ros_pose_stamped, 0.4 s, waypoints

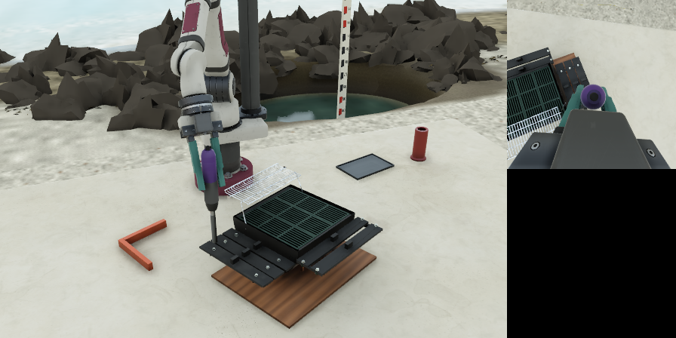R 422 -121 243, 51 2 -86, 3 -100 0, 29. Camera 1349 -300 773, -85 24 -47, 29 96 -3
pose: {position: {x: 0.4221, y: -0.1206, z: 0.2433}, orientation: {x: -0.965, y: -0.015, z: -0.262, w: 0.005}}
gripper: {position: 0.0292}

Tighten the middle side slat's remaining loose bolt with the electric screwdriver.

pose: {position: {x: 0.4093, y: -0.0958, z: 0.2443}, orientation: {x: -0.964, y: -0.039, z: -0.262, w: 0.010}}
gripper: {position: 0.0004}
